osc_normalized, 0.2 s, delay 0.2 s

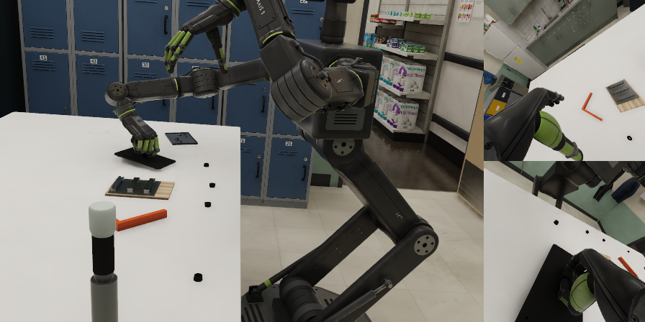R 526 -208 16, 0 0 -100, -78 63 0, 0, tips 17 39 106, 18 57 108, 6 45 63, -10 43 56, -22 42 51. L 423 230 369, 0 0 -100, -100 0 0, 96, tips 15 12 123, 21 -106 124, 4 -106 125, -13 -107 122, -28 -104 102. Base. Camera 553 1269 507, -22 -92 -31, -98 21 7

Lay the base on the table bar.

[0.003, 0.003, 0.043, 0.000, 0.000, 0.000, 1.00, 0.000, 0.000, 0.000, 0.000, 0.000, 0.000, 0.000, 0.000, 0.000, 0.000, 0.000, 0.000, 0.000, 0.000, 0.000, 0.000, 0.000, 0.000, 0.000, 0.000, 0.000, -1.00, 0.000, 0.000, 0.000, 0.000, 0.000, 0.000, 0.000, 0.000, 0.000, 0.000, 0.000, 0.000, 0.000, 0.000, 0.000, 0.000, 0.000, 0.000]
